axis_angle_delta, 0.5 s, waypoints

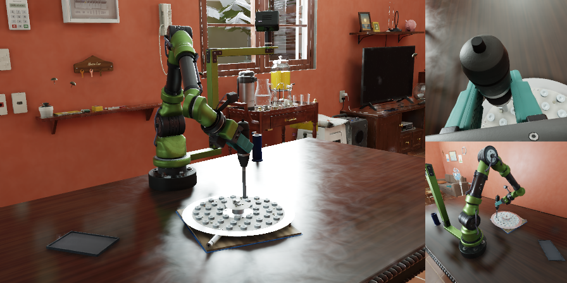R 339 31 947, -6 79 -61, 100 7 0, 36. Camera 1256 -786 1228, -77 60 -21, 62 79 -3

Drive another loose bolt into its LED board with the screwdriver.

position: 0.5 0.4 0.2; rotation: 1.00 0.06 -0.06 0.2; gripper: 2.7
